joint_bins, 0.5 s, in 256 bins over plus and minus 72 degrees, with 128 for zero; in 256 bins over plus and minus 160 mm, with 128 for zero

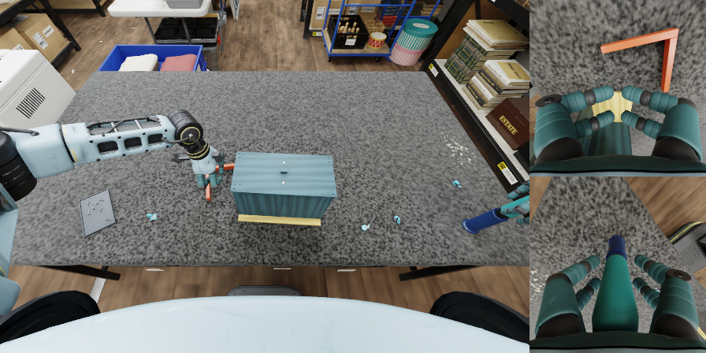R joints 73 89 -93 62 -80 72 16, 347 -670 916, 0 0 -100, -71 70 0, 45, tips 18 -31 131, 19 30 131, -19 30 131, -19 -33 131. L joints 79 43 -103 95 -95 64 50, 470 152 862, -1 -15 -99, 100 -5 -1, 8, tips 19 12 109, 19 -12 109, -19 -12 109, -19 12 109. Torso joints 749. Base. Head 0 58. Camera 121 0 1435, 53 0 -85, 0 -100 0

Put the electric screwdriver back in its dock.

130 129 130 130 126 131 129 129 128 127 128 128 129 128 128 129 128 128 127 128 128 128 128 128 128 128 128 19 128 128 128 128 128 128 128 128 128 128 128 128 128 128 128 128 128 128
